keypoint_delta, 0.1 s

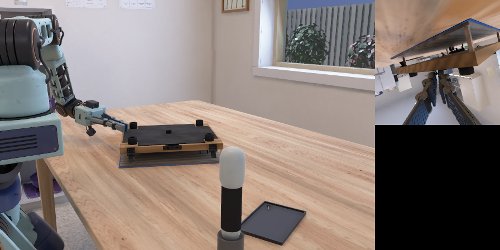R -227 297 1215, 83 17 -54, 54 1 84, 6. Base. Camera 375, 0 24 97, 100 1 0

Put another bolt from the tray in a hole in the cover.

R500500500492499487508500513 B500500500
